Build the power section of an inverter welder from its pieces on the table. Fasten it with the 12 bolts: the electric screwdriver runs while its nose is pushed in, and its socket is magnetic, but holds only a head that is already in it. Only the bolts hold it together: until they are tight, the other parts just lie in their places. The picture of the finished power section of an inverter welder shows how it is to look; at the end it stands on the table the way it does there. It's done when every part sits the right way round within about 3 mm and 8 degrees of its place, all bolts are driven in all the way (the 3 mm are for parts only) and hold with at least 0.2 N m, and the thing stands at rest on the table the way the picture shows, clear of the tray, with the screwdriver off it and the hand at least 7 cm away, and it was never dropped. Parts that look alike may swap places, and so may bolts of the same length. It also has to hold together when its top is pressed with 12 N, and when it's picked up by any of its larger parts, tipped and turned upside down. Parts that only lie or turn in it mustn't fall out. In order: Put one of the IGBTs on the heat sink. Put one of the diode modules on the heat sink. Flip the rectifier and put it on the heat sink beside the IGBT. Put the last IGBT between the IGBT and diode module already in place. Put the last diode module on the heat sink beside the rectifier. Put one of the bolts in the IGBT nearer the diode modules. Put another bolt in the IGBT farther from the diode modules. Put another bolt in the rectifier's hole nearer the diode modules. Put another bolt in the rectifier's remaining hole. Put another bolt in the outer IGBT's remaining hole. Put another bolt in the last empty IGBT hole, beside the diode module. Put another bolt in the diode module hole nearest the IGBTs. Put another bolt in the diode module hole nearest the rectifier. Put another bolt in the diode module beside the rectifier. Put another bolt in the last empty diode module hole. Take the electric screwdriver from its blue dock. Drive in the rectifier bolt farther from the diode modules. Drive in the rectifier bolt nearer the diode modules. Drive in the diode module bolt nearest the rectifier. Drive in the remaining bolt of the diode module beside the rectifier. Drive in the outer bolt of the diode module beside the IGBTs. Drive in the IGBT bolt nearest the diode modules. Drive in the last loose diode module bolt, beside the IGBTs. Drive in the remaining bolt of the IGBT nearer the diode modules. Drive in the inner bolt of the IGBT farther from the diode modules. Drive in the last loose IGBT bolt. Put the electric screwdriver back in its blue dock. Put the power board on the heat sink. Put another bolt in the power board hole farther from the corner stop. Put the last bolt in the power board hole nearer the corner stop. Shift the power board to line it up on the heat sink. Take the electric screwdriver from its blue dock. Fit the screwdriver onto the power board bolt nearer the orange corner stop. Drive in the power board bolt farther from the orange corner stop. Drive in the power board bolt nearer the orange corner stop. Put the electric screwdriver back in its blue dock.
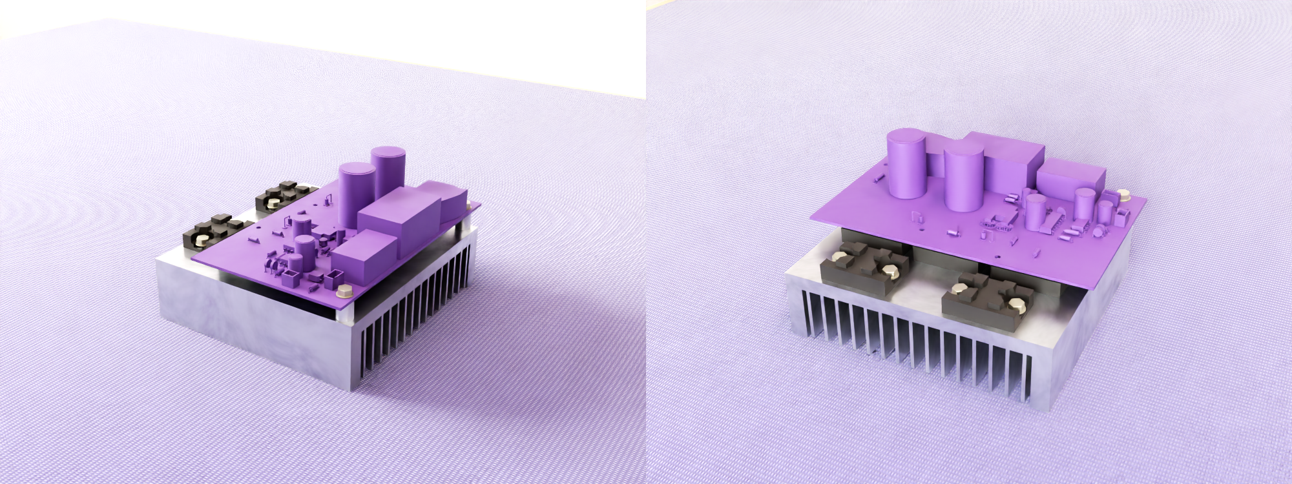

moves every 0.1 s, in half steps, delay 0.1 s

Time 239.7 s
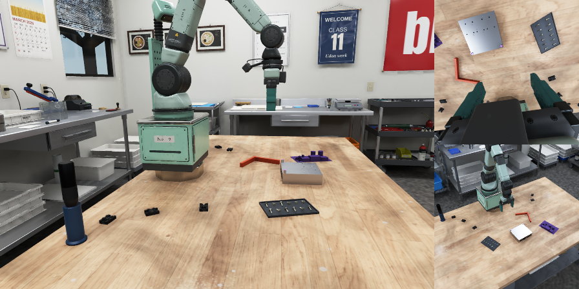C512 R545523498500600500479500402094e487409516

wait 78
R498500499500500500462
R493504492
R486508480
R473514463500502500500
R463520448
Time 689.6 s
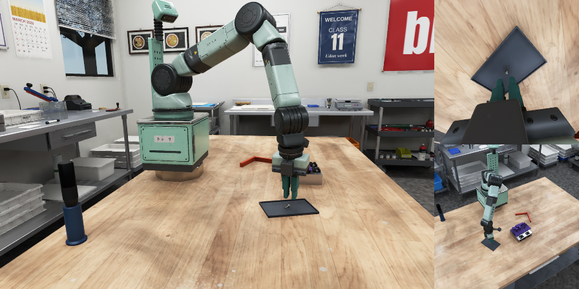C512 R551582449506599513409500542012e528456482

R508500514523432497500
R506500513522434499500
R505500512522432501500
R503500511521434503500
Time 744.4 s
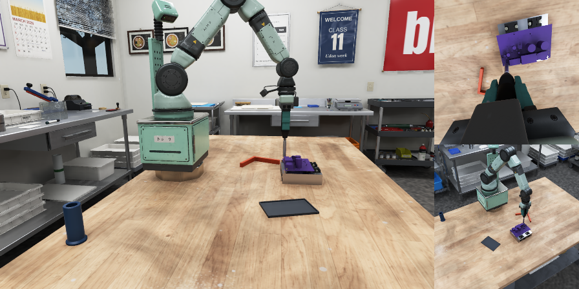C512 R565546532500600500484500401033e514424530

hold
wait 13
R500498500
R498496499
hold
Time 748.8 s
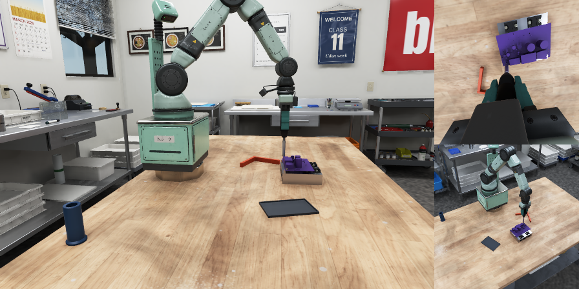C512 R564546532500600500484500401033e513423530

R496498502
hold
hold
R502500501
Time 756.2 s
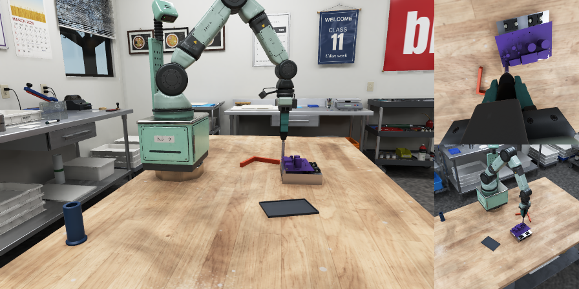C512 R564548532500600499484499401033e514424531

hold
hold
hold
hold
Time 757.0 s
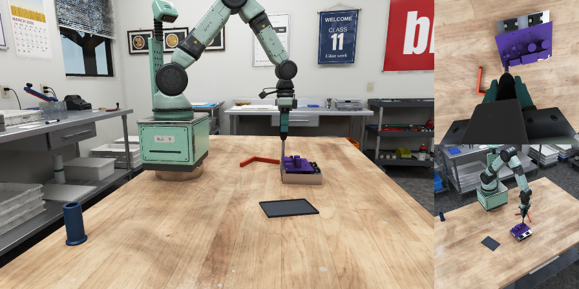C512 R564548532500600500484500401033e515424531

hold
hold
hold
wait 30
R500500500
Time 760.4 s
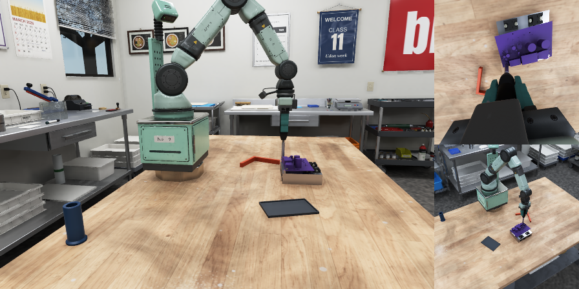C512 R564548532500600500484500401033e515424531

R500492500
R500480500
R500464500
R499450490
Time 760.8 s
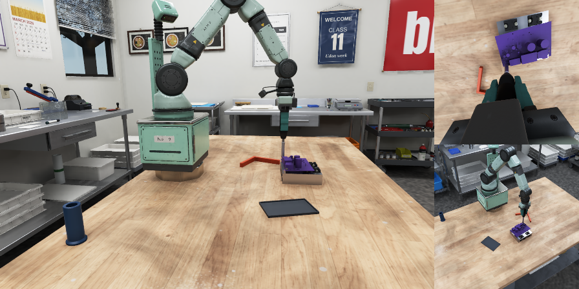C512 R564546532500600500484500401033e514424531

R498446476
R495452453
R492466433
R490480413
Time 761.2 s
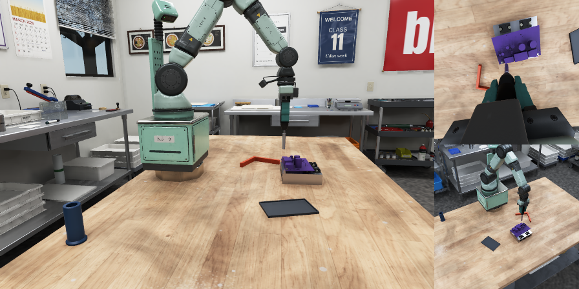C512 R563537528500600500484500401033e507419528

R491492400
R490506397
R492518405
R494524423
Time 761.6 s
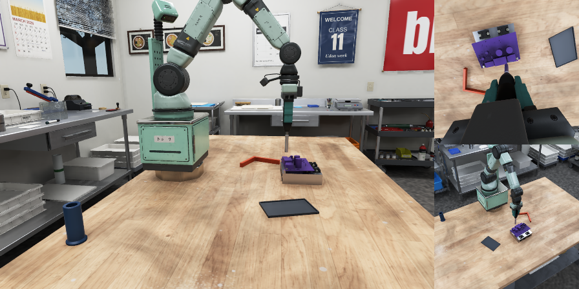C512 R561536506500600500484500401033e506418519

R496526442
R498524464
R501518482
R501512494
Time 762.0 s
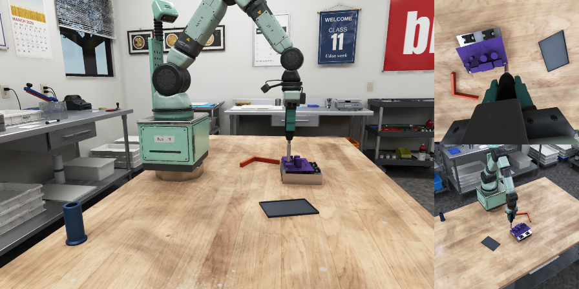C512 R561541495500600500484500401033e509421512

hold
hold
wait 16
R498502503
R498504508
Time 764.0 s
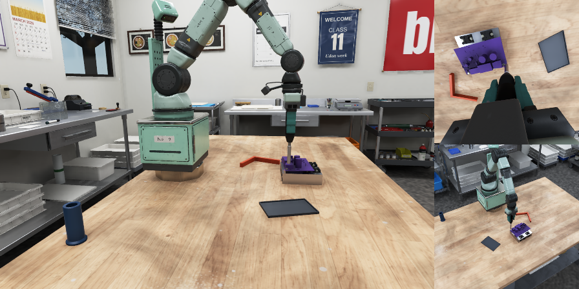C512 R561542495500600500484500401033e510422512

R497508512
R496510514
R497510510
R498508503
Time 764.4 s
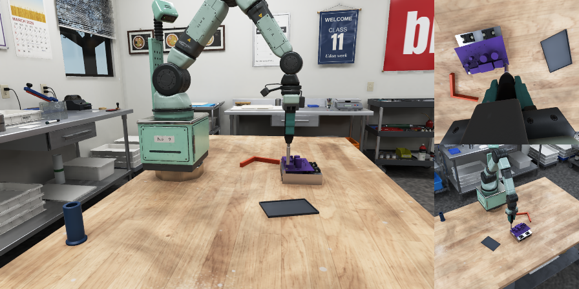C512 R560544497500600500484500401033e511422513

R499508502
R501510503
R501508503
hold
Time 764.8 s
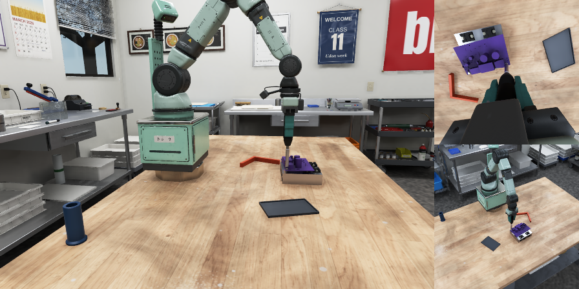C512 R560546498500600500484500401033e512423513

R500500500
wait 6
R500502500
R500506500
R500508500
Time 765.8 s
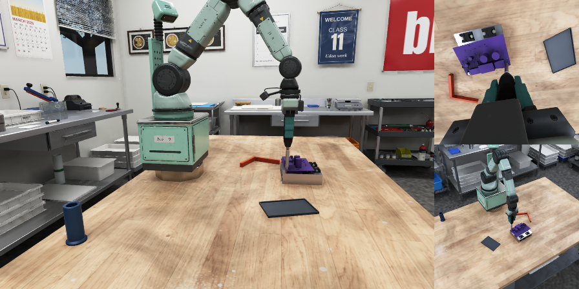C512 R560547498500600500484500401033e513424513

R500506500
R500508500
R499510502
hold
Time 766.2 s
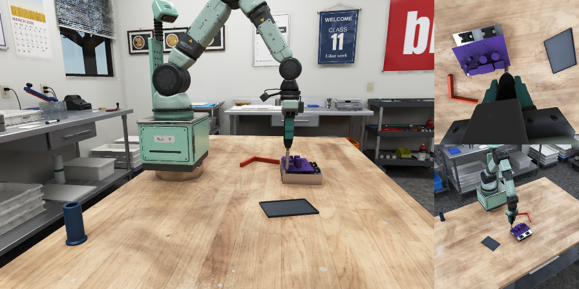C512 R560548498500600500484500401033e513424512

R497506501
R498500499
R498498499
hold
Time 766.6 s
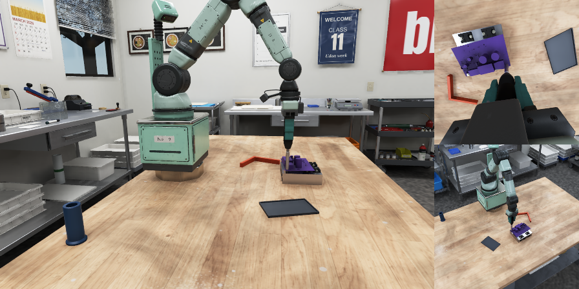C512 R560549498500600500484500401033e514424512

R499500502
hold
hold
hold
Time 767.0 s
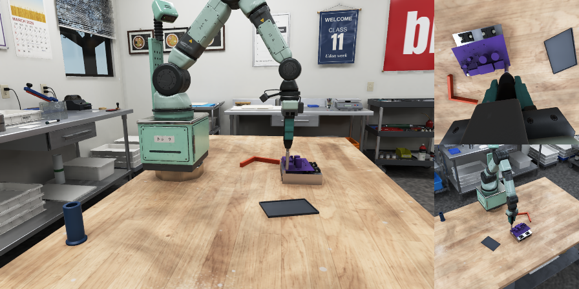C512 R560549498500600500484500401033e514424513

hold
hold
R498496499
hold
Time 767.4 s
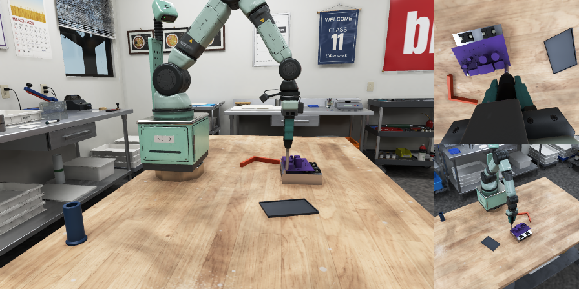C512 R560549498500600500484500401033e514424513

R498496499
hold
R497500501
R497502501
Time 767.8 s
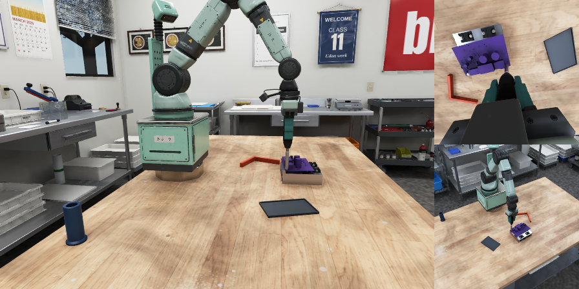C512 R560548498500600500484500401033e513424512

hold
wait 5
R500498500
R500496500
R500492500
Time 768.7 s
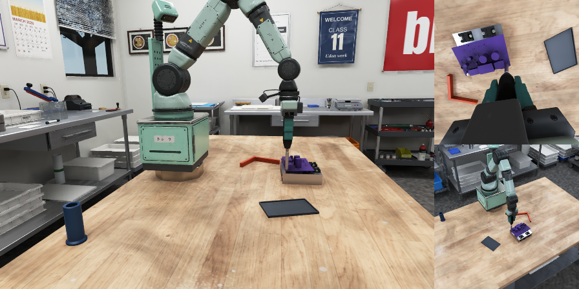C512 R560549498501600500484500401033e513424512

R500488500
R499488502
R499490502
R499490502
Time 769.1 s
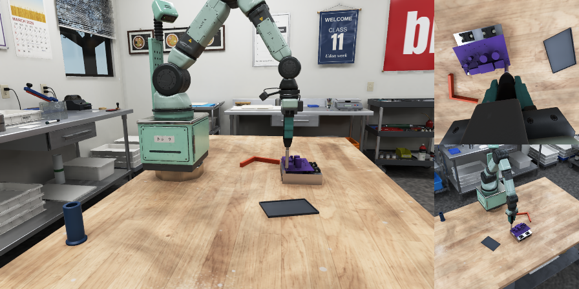C512 R560547498500600500484500401033e512423513

R500492500
R498494499
hold
hold
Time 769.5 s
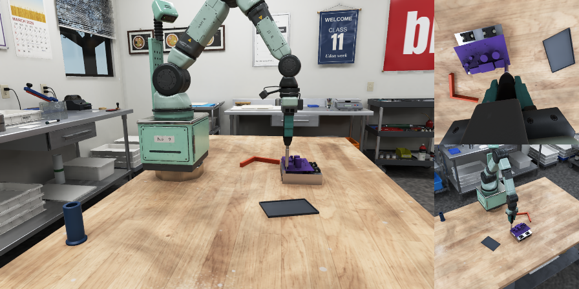C512 R560546498500600500484500401033e512423513

hold
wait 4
R497496501
hold
hold
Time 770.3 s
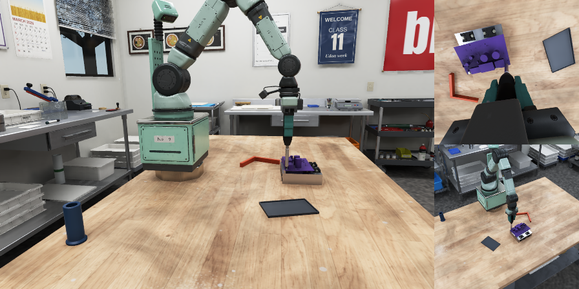C512 R560546498501600500484500401033e511422513

hold
hold
hold
hold
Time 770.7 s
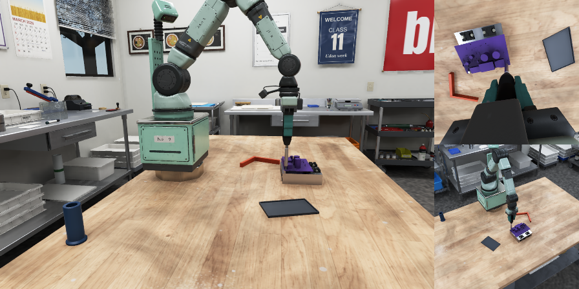C512 R559545498500600500484500401033e511422513

hold
R500500500
hold
R500500500
R500502500
hold
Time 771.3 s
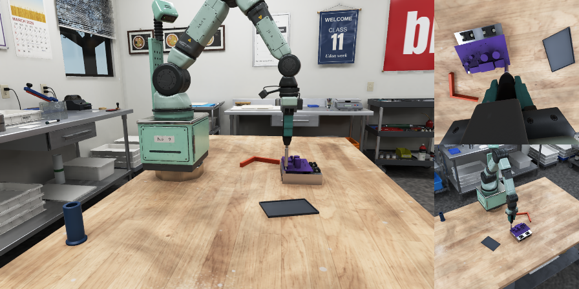C512 R559546498500600500484500401033e511422513

hold
hold
hold
hold
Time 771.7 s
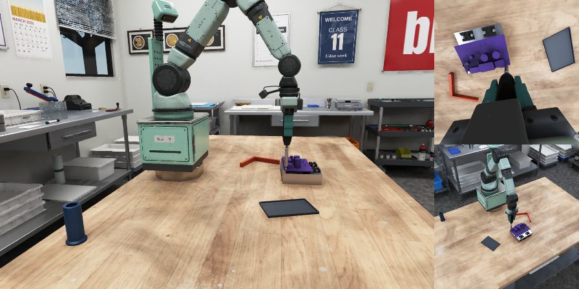C512 R559546498500600500484500401033e511422513

hold
hold
hold
hold
R500500500
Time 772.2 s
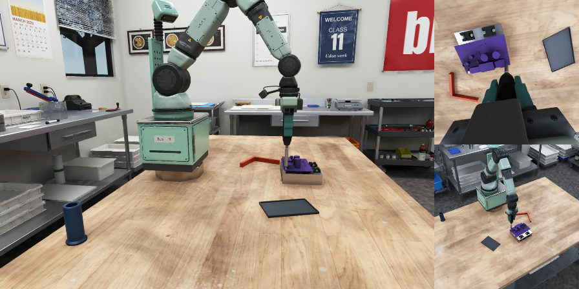C512 R559546498500600500484500401033e511422513

hold
R497500501
R496500500
hold
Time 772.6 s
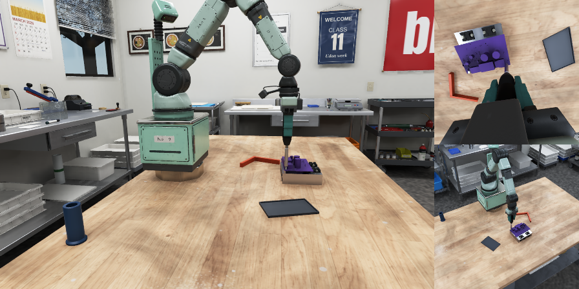C512 R559546498500600500484500401033e511422513

R495500497
hold
R497498498
R499498502
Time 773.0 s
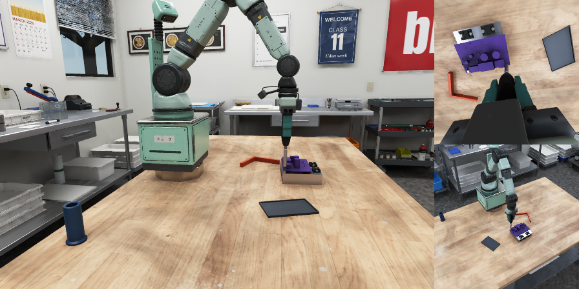C512 R558546498500600500484500401033e511422512

hold
R502500501
R502502501
R500502500
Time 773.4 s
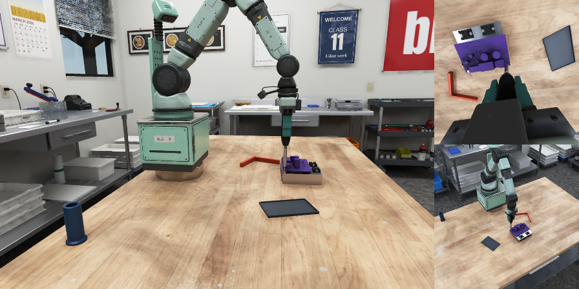C512 R558546498500600500484500401033e511422513

R500502500
hold
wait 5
R500500500
R501504498
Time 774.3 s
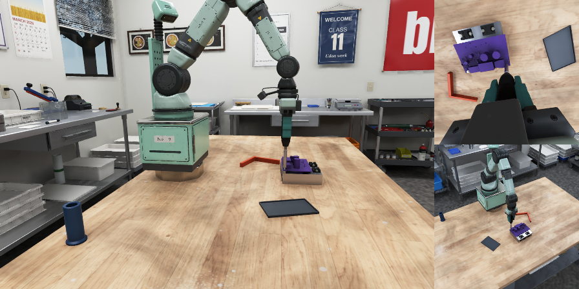C512 R558547498500600500484500401033e511423513

R501506498
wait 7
R500502500
R500504500
R500506500
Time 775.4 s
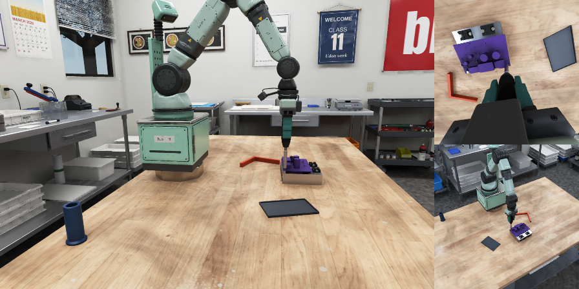C512 R558547498500600500484500401033e512423512

R500508500
R500508500
hold
R500506500
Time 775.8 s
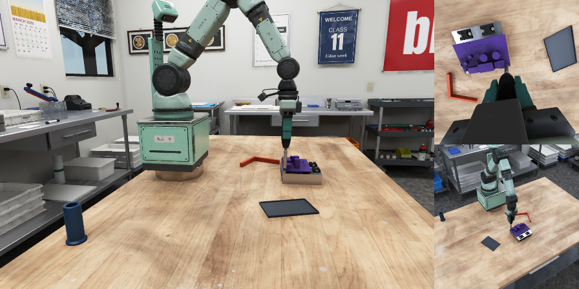C512 R558548498500600500484500401033e512423512

hold
hold
hold
hold
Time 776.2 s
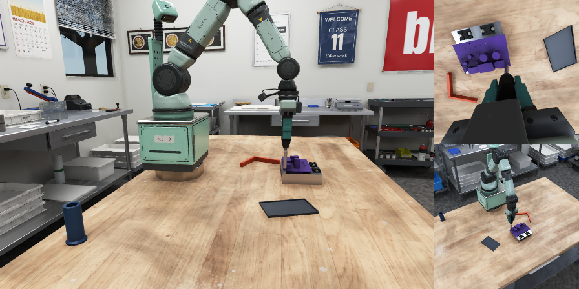C512 R558548498500600500484500401033e512423512

hold
hold
hold
hold
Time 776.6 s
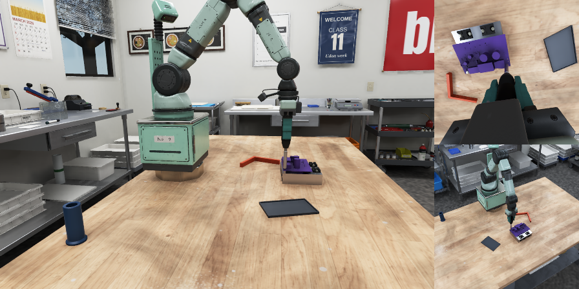C512 R558548498500600500484500401033e513423512

hold
hold
hold
R500508500
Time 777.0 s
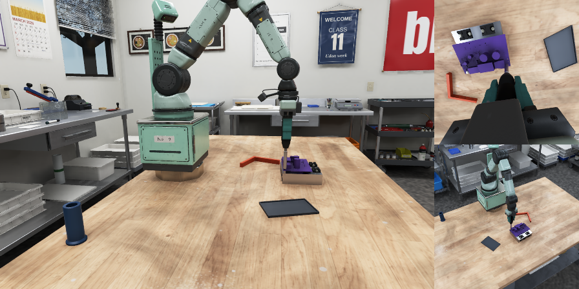C512 R558548498500600500484500401033e513424512

hold
R500510500
hold
R500508500
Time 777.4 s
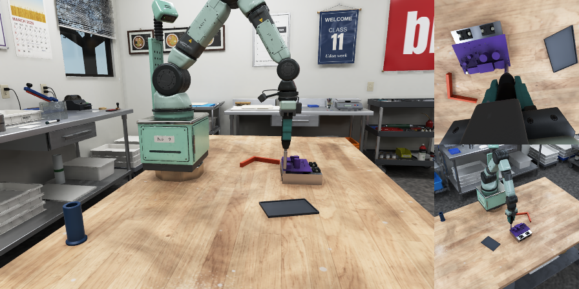C512 R558549498500600500484500401033e513424512

R500510500
hold
R500510500
hold
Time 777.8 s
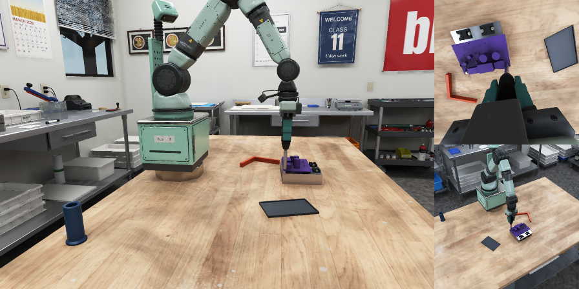C512 R558549498500600500484500401033e513424512

R500510500
hold
R500510500
R500512500
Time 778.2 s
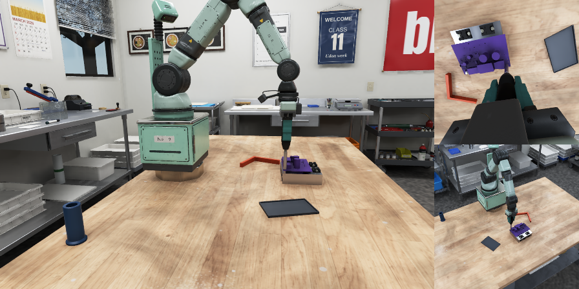C512 R558549498500600500484500401033e513424512

hold
hold
hold
hold
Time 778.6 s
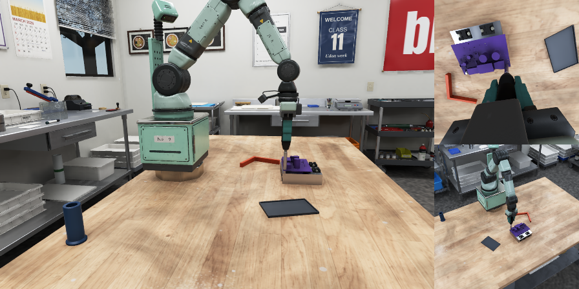C512 R558550498499600500484500401033e514424512

hold
R500510500
hold
hold
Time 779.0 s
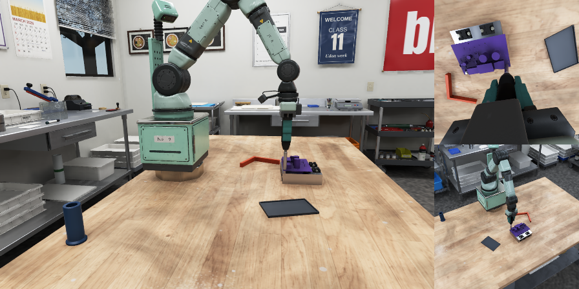C512 R558550498500600500484500401033e514424512

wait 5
R500506500
R499498502
R499484502
R499468502
R503454511
